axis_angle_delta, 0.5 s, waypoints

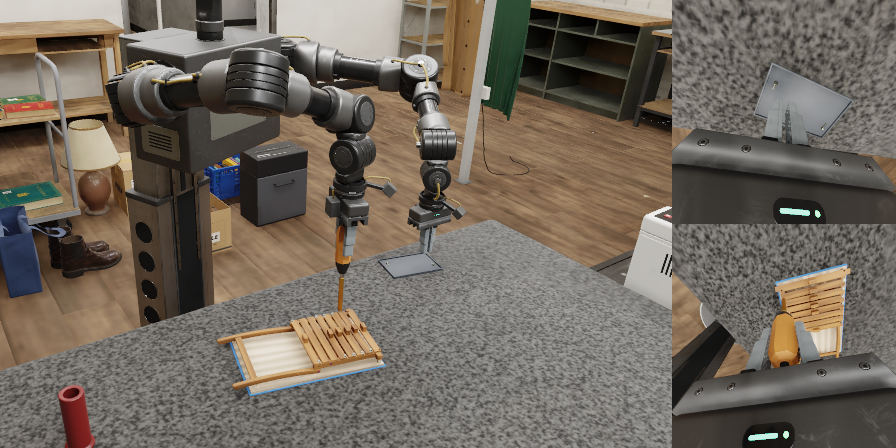R 508 -126 202, -2 -3 -100, 78 -62 0, 31. L 562 238 54, 0 0 -100, -44 -90 0, 7. Base. Camera 1051 -1158 829, -43 79 -44, 86 50 5

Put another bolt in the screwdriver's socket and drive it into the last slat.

right position: 0.1 0.0 -0.1; rotation: -0.31 0.92 -0.22 0.1; gripper: 0.0
left position: -1.3 -1.2 0.1; rotation: -0.01 0.01 1.00 39.9; gripper: 0.8
base: 0.0 0.0 0.0
